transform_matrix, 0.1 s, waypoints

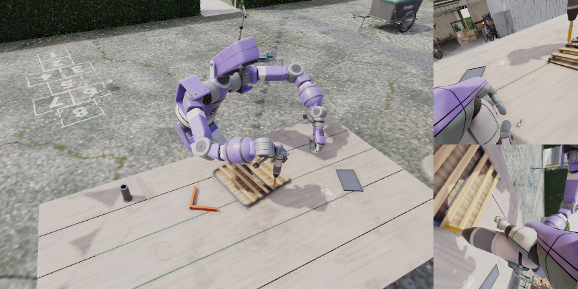R 646 -111 195, 64 44 -63, -69 68 -23, 0, tips 71 93 79, 21 35 82, 5 37 72, -12 43 47. L 593 229 28, -15 -27 -95, -88 47 0, 4, tips 18 -33 106, 18 -61 108, 6 -44 75, -10 -40 66. Base. Camera 1062 -961 1063, -55 53 -64, 70 72 -1
right matrix: -0.335 -0.693 0.639 0.646 -0.583 0.685 0.438 -0.111 -0.741 -0.226 -0.633 0.195; gripper: 0.000; thumb: 0.071 0.093 0.079; index: 0.021 0.035 0.082; middle: 0.005 0.037 0.072; ring: -0.012 0.043 0.047
left matrix: -0.448 -0.882 -0.146 0.593 -0.840 0.471 -0.270 0.229 0.307 0.001 -0.952 0.028; gripper: 0.004; thumb: 0.018 -0.033 0.106; index: 0.018 -0.061 0.108; middle: 0.006 -0.044 0.075; ring: -0.010 -0.040 0.066
base: 0.000 0.000 0.000

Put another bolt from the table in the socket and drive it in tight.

right matrix: -0.341 -0.695 0.633 0.645 -0.588 0.683 0.433 -0.110 -0.733 -0.225 -0.642 0.195; thumb: 0.065 0.095 0.081; index: 0.021 0.034 0.076; middle: 0.005 0.039 0.066; ring: -0.012 0.046 0.047
left matrix: -0.456 -0.879 -0.143 0.593 -0.838 0.478 -0.264 0.229 0.300 -0.001 -0.954 0.028; middle: 0.006 -0.043 0.074
